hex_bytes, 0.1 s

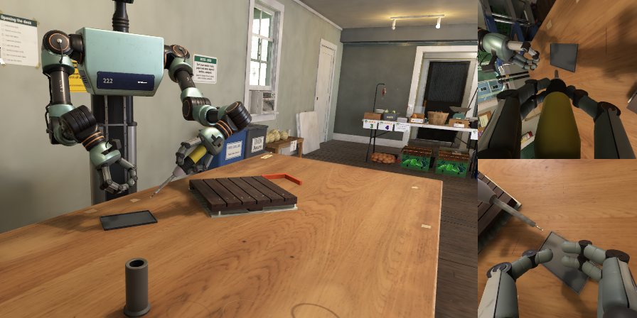R -300 305 927, 61 79 -9, -39 21 -90, 11, tips 0 -15 130, 12 14 130, -12 13 130. L -150 245 1001, -65 65 -40, 57 76 30, 23, tips 0 21 145, 12 -19 146, -12 -20 146. Base. Camera 1168, 1 21 98, 100 -5 0

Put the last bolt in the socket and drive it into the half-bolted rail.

8018057EB800800800E9D8008008008008008008008008007DB88E6F96B984A86AEF2800800800800800800800800800800800800
